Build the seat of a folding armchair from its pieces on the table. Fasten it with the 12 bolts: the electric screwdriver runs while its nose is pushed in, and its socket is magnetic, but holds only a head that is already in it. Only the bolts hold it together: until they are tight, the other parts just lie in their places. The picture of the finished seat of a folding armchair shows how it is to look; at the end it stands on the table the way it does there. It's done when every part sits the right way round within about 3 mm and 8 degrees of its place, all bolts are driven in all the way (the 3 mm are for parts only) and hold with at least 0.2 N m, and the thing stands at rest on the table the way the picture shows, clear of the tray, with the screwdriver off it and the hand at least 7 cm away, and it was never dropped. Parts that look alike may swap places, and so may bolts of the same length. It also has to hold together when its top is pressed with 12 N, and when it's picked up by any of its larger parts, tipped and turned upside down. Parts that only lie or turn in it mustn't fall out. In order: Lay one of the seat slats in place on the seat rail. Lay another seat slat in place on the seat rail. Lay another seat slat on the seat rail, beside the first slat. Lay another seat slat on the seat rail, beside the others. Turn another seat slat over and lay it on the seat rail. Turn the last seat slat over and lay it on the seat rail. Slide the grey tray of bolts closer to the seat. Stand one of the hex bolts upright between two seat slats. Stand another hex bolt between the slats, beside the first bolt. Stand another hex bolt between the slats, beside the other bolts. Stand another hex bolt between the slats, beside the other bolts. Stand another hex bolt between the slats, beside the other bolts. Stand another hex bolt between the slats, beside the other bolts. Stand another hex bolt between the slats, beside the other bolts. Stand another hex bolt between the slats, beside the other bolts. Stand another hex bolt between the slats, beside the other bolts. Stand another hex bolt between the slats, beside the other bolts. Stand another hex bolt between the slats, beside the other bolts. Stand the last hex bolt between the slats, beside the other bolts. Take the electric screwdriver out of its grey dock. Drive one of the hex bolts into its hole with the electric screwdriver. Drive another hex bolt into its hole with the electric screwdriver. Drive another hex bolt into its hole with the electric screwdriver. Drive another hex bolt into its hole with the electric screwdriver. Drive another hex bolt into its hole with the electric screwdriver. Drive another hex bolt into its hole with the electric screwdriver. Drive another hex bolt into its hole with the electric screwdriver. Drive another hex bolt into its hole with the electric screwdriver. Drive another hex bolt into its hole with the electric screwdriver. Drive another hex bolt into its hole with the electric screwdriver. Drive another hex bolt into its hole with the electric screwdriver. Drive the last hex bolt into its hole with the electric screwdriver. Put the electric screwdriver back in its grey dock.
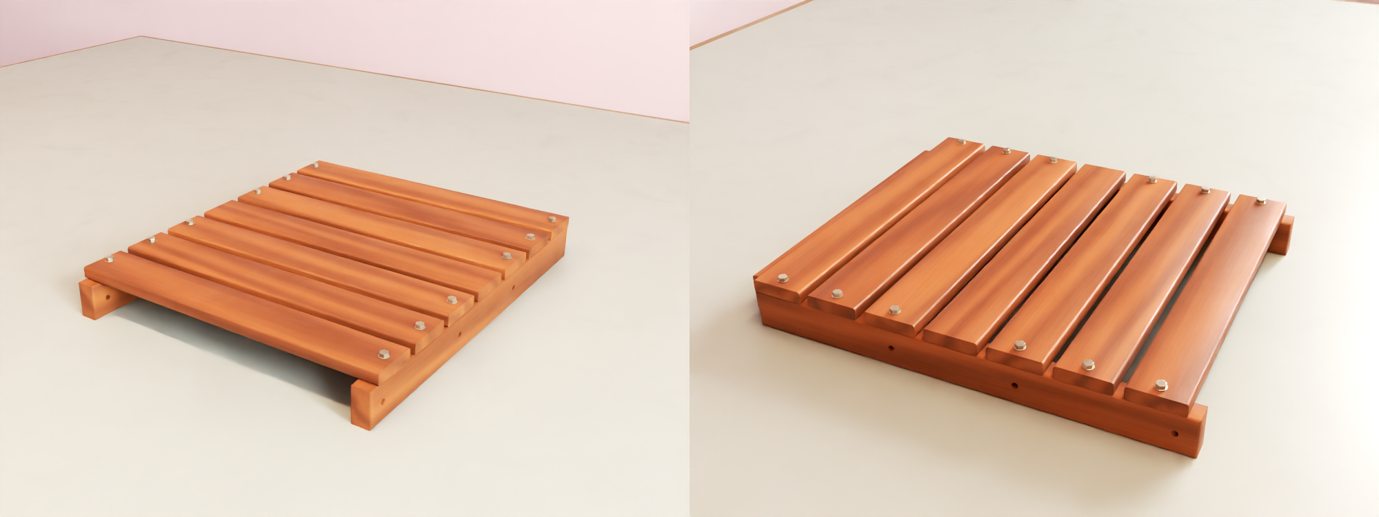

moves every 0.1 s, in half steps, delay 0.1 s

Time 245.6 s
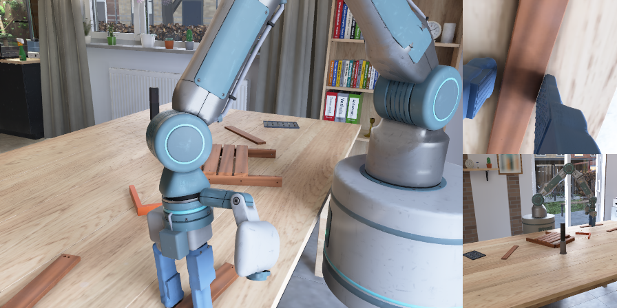C518 R491599364513599491584484447042e530460401

hold
hold
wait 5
R502498501500500500495
R502500501
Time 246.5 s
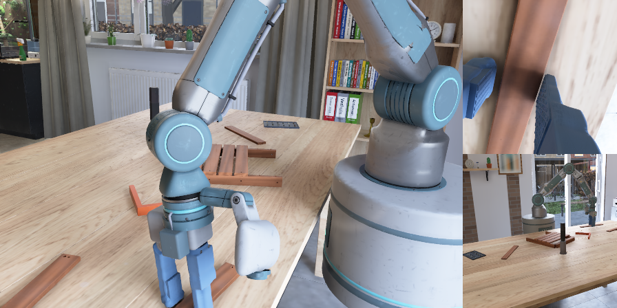C518 R491599365513599491584484447042e530460402

R502502501
hold
R502502499
hold
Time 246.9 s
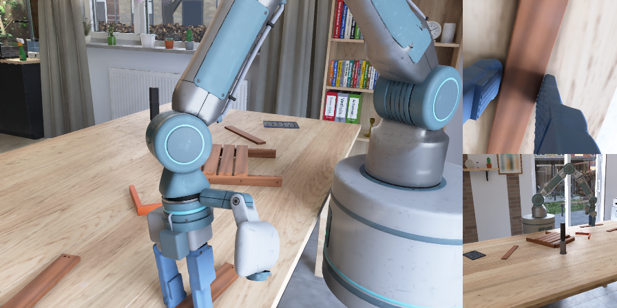C518 R491599365513599491583484447037e530460401

hold
hold
hold
R502502499498500499463
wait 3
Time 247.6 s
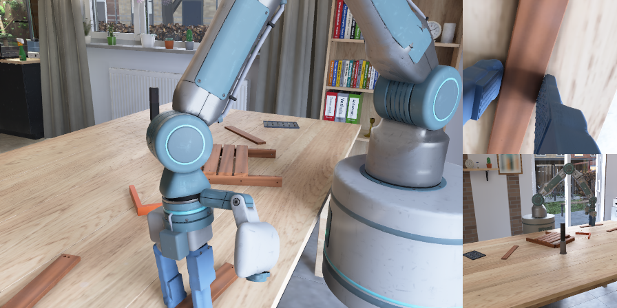C518 R491599364513599491583484447034e530460401

hold
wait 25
R504500501
R504492499
R504482499
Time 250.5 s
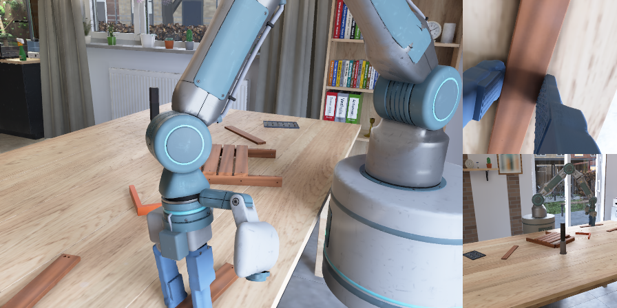C518 R491599364513599491583484447034e530460402

R504464501
R503448505502500501500
R500438515506500500500
R499434527513500497500
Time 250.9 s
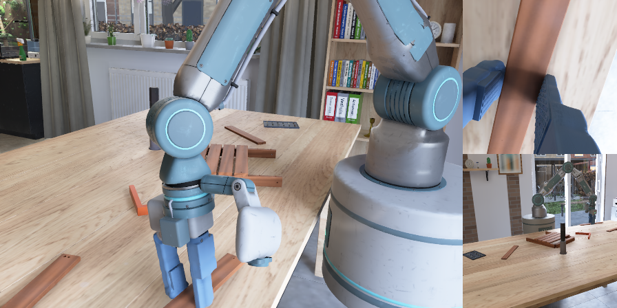C518 R491591365513599492583484447034e535454405

R501434548524500496500
R504436569535502495500
R507442589545502494500
R507446604554502494500
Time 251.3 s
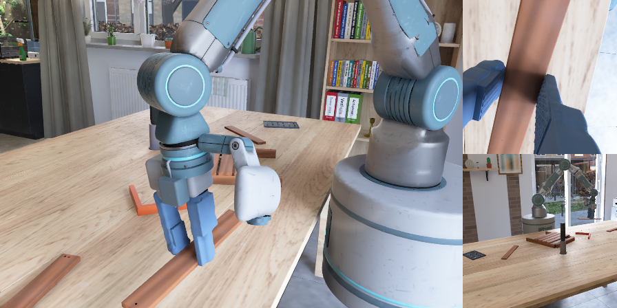C518 R491578376516598510582492444034e539450408

R505452609558502493500
R505454611559502496500
R505452609559502496500
R508448608559502497500
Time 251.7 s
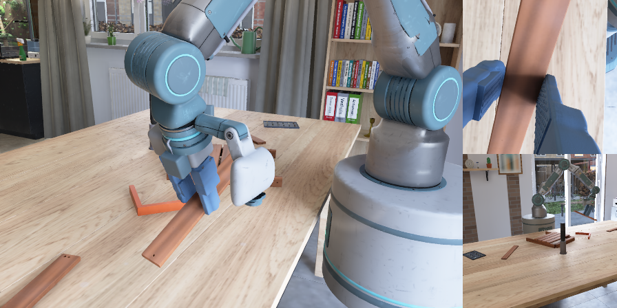C518 R492568399521586547582511443034e538450407

R507448604556500499500
R509452596552500498500
R508458583546500498500
R506464568540498498500
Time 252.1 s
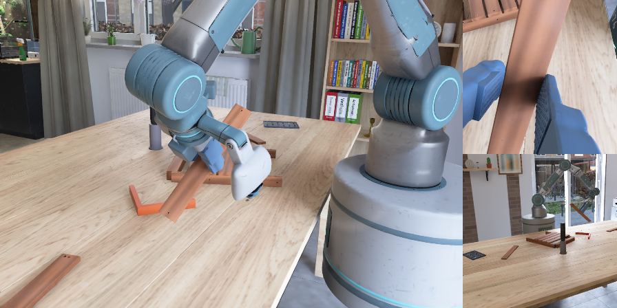C518 R494558421523561576582530451034e536452407

R506472547529498500500
R507480529518500501500
R506490516508500500500
hold
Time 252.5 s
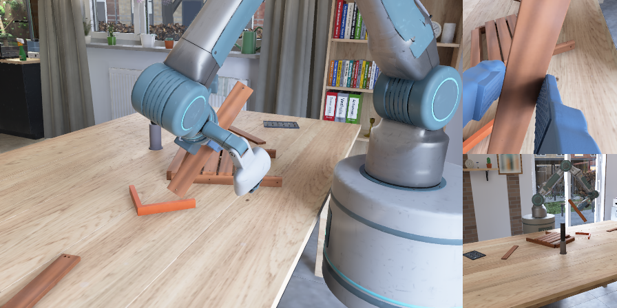C518 R494553430523546586582539458034e535453407

hold
hold
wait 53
R502492501
R504482501
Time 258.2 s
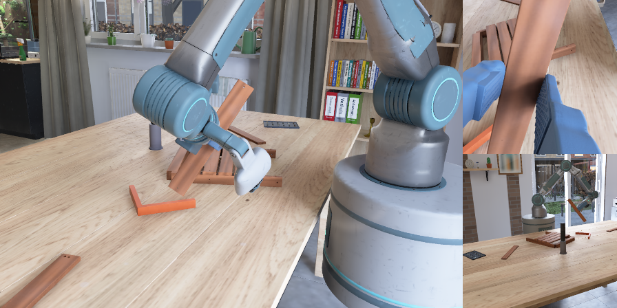C518 R494553430522546586582539458034e535453407

R503474503
R505468505499502504500
R506468514499504512500
R510470525497508520500
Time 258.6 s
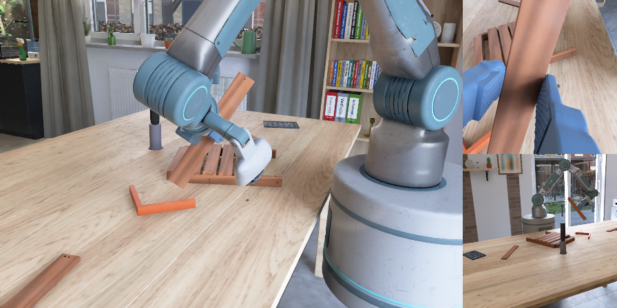C518 R495548431522547585581540457034e538449410

R514482539494514529500
R515498550491518539500
R518512557490520545500
R517518559487522546500
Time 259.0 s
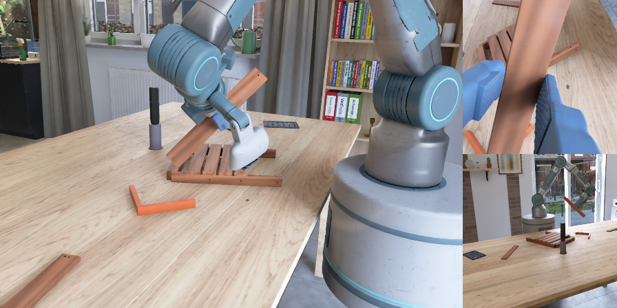C518 R497546440519556581563556446034e545442419

R517520559487524546500
R517522561487526548500
R517522561485530548500
R514522562483532545500
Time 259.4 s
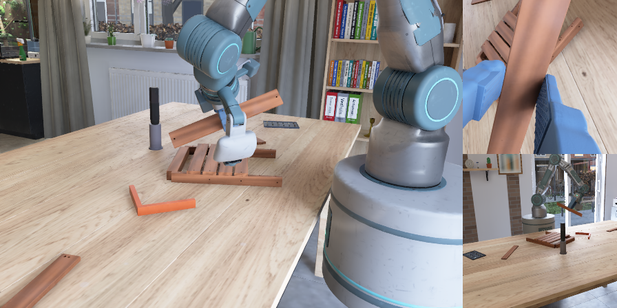C518 R500551453512569572528567431034e553436429

R515524560482532543500
R517524559483530541500
R518522557483532539500
R519522559483536539500
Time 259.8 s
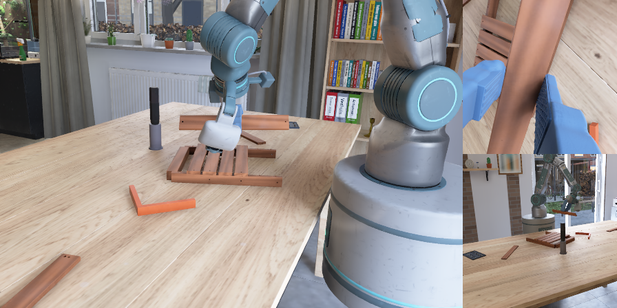C518 R503557466505580560489560421034e561432438

R518522561481538538500
R520520562480538536500
R520520562478540533500
R520522562476542533500
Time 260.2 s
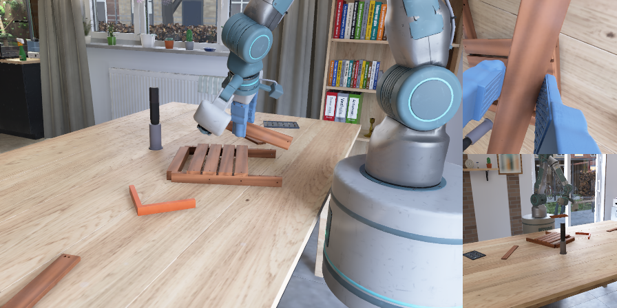C518 R507562479497589546451539422034e567430445

R517522559477542531500
R516520556478540527500
R516522554477540523500
R518522557475542522500
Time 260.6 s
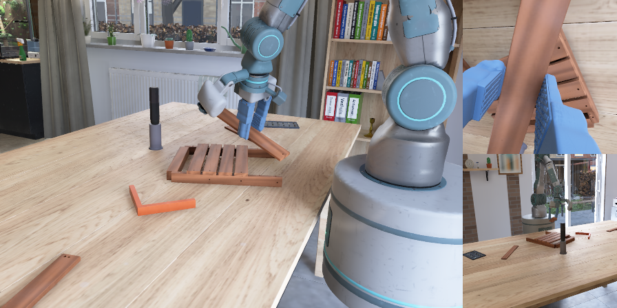C518 R510567492489594531422512438034e569430452

R515520558473544522500
R515518558472546519500
R515518558472546517500
R516518556473544513500
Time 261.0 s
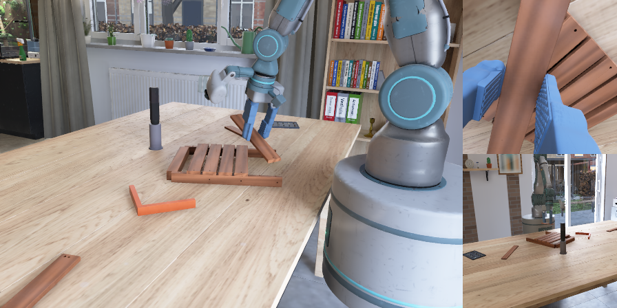C518 R513572505482597516406488468034e567432463

R513522549476538512500
R509528542478532511500
R508534531483526508500
R507538521489518503500
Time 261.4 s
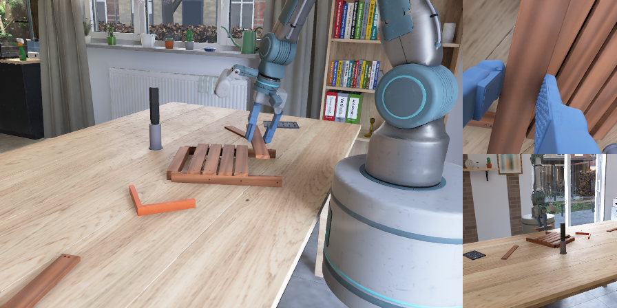C518 R515578516477597504403477498034e564437475

R505538512494510500500
R503534505
R502524501
R501516498
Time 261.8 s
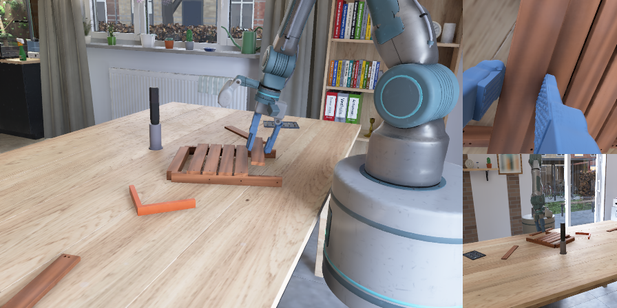C518 R516587519477597501403476505034e560441482

R501508498
hold
hold
hold
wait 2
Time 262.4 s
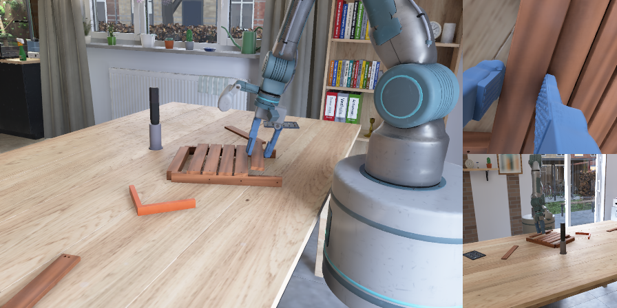C518 R516588519477597501403477505034e559442483

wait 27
R501500496
R500502494
R500504494502498501500
R498504493
R498506493
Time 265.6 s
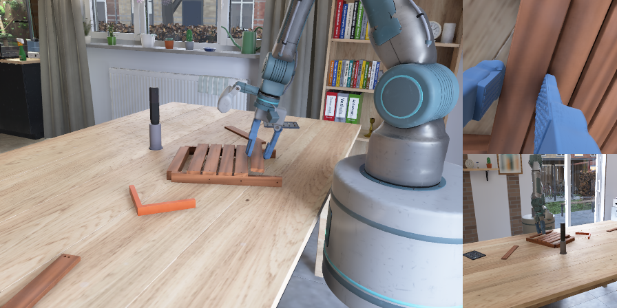C518 R515590518476597502403476504034e558442483

R500506494
R499504496
R501504496
R501506496
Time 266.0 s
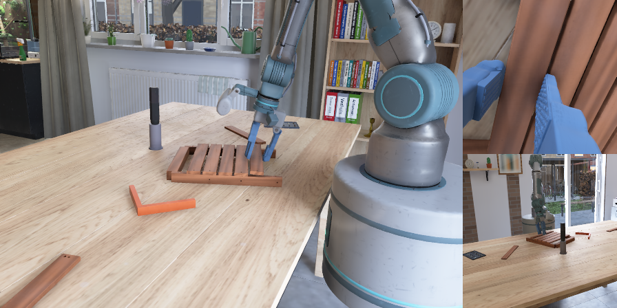C518 R515591517477597502403476504034e557443484

R501506498
R501498498
hold
hold
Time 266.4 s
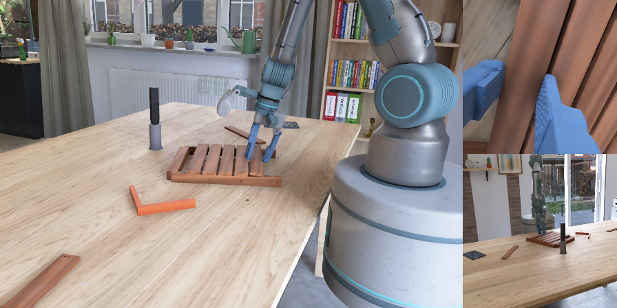C518 R515592517477597502403476504034e557443484

hold
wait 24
R501498498500500500514
R501498498500500500508
hold
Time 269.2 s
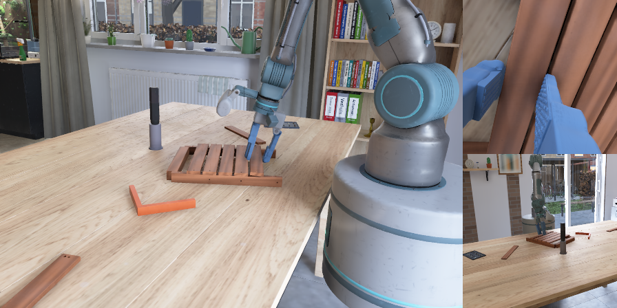C518 R515592517477597502403476504049e557443484

hold
hold
hold
hold
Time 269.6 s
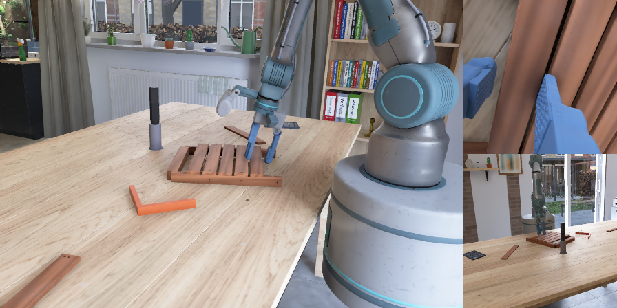C518 R515592517477597502403476504042e557443484

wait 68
R501494498
R502486499
R502474501
R500464506500498500508
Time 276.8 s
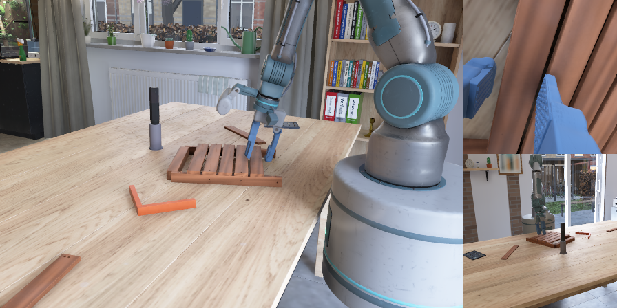C518 R515589517476597502403476504042e559442483

R498460524500496500500
R496462545501492498500
R496474567501488498500
R497486586501486498500
